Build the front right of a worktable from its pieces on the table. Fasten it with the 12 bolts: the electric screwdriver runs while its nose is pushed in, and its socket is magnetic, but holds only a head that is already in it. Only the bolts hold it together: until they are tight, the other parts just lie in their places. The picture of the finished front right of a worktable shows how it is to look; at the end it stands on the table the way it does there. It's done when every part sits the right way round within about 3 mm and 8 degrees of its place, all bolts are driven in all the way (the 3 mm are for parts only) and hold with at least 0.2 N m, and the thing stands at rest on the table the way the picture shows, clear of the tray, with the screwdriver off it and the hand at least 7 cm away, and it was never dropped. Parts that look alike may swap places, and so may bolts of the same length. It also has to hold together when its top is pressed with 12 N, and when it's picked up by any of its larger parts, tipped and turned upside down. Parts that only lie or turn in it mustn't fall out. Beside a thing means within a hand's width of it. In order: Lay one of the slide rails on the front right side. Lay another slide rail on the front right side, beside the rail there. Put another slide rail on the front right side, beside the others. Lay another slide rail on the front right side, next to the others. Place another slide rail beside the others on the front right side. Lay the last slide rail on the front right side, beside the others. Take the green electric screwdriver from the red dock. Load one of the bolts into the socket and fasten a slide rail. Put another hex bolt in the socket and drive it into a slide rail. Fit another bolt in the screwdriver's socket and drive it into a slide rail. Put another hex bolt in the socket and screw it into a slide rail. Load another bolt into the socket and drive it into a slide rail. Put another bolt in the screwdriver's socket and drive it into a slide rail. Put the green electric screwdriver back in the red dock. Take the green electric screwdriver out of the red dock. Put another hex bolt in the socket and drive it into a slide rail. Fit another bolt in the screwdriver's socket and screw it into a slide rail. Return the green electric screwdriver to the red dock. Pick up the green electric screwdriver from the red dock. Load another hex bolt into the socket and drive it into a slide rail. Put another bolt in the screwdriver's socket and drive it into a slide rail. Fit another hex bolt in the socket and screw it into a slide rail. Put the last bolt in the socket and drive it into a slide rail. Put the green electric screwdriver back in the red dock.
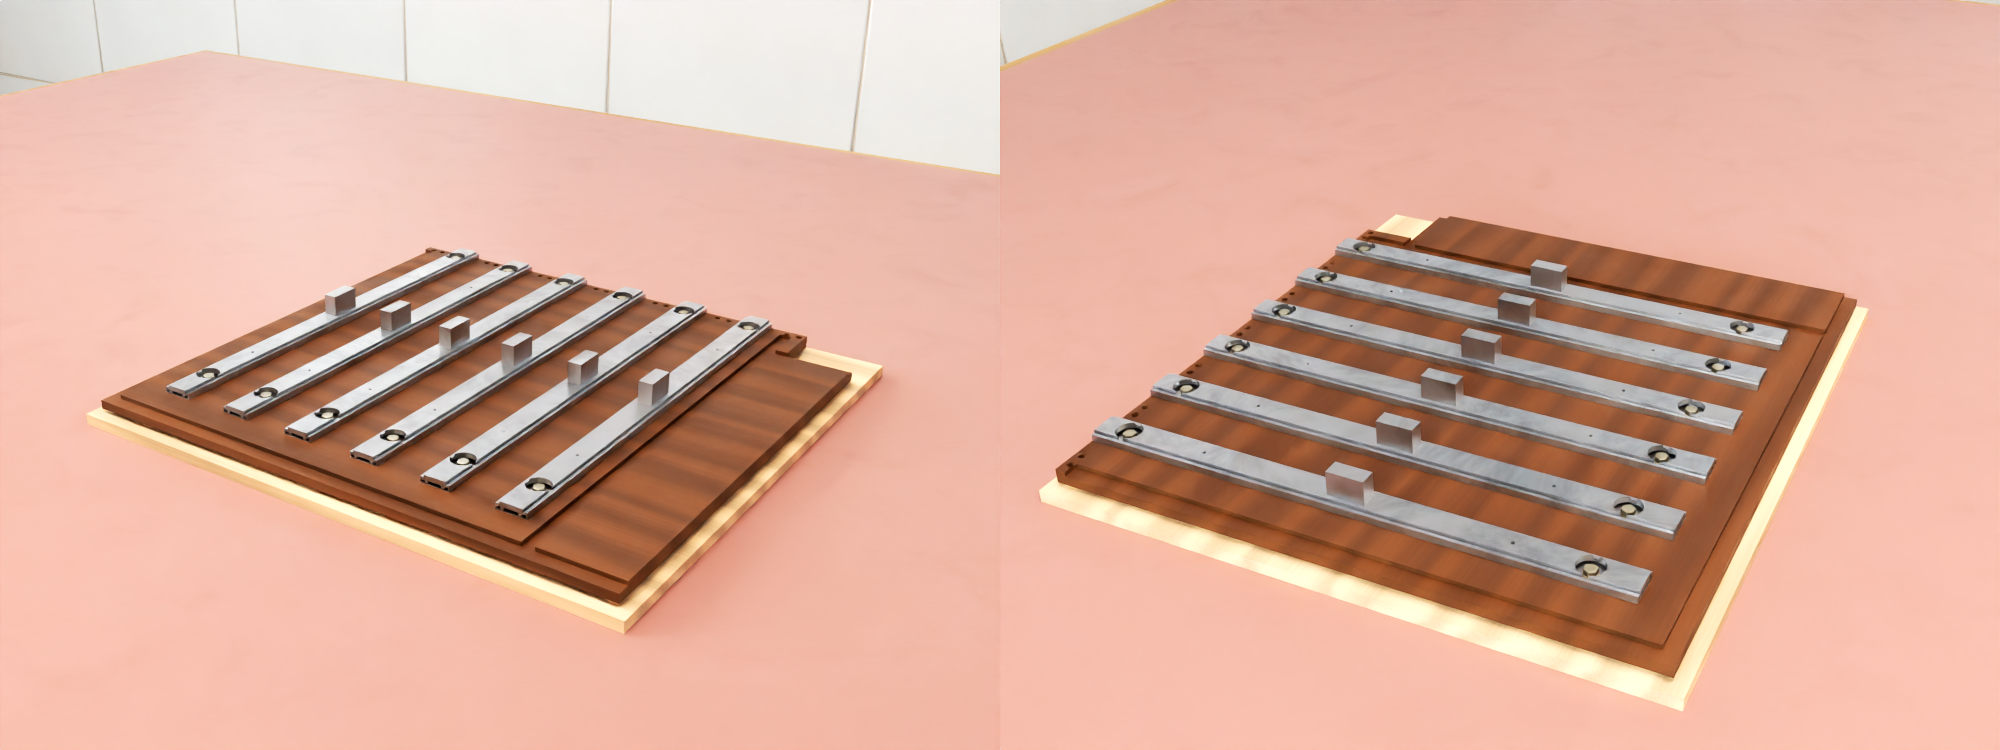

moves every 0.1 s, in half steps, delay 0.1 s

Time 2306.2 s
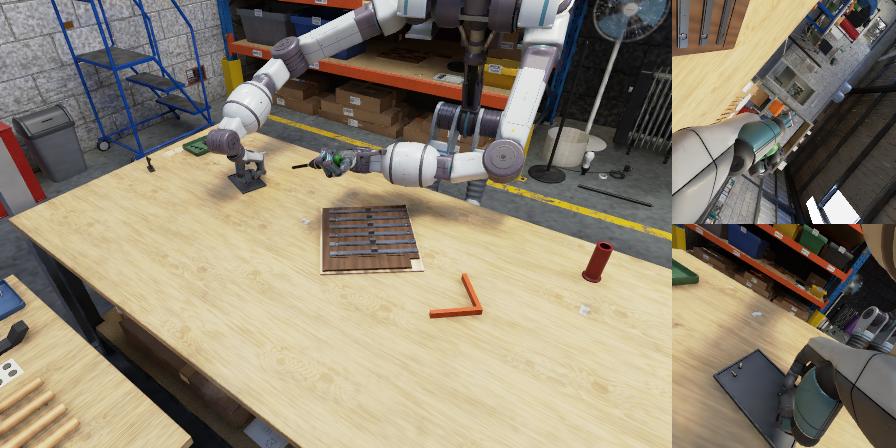C537 R416711595496600504562500578001t524543633i527574635m509554593e455616657 L488638526458413473535457584000t585383598i531440603m507448592e621660533

R500508500
R500508500
R500508502
R500500500
